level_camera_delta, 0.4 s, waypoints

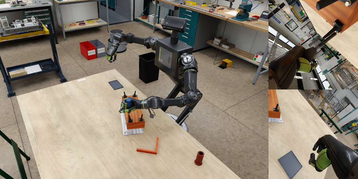R -178 851 1678, 0 100 0, -62 0 -79, 2, tips 18 35 107, 18 59 108, 6 43 74, -10 40 66, -21 39 60. L -69 859 1021, -83 13 -54, 53 -12 -84, 0, tips 16 -43 124, 17 -52 123, 6 -42 77, -10 -38 74, -23 -36 71. Base. Camera 1103, 1 56 83, 100 -2 0

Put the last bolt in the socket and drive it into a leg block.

R500500501500500500499t500500500i500500500m500500500r500500500l500500500 L499505501501500499500t502485494i502512494m500499496r500498492l502498488 B500500500
